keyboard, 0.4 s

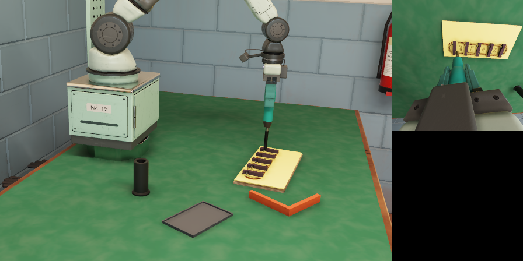R 242 367 1467, 1 100 0, -12 0 -99, 34. Camera 552, 1 31 95, 100 -4 0

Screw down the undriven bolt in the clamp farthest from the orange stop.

> d3 x34
